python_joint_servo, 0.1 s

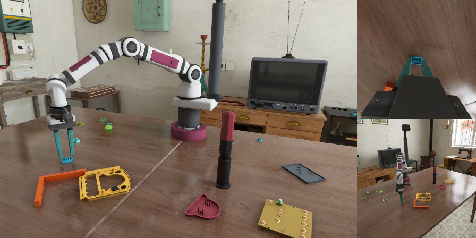R joints 36 63 59 -19 68 68, 432 -314 32, -1 0 -100, -85 53 1, 27. Camera 1018 343 416, -89 -34 -30, -37 93 2
arm.servo_j([0.628, 1.102, 1.028, -0.331, 1.182, 1.181])
arm.gripper.move(0.027)

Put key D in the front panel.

arm.servo_j([0.624, 1.120, 1.028, -0.323, 1.160, 1.193])
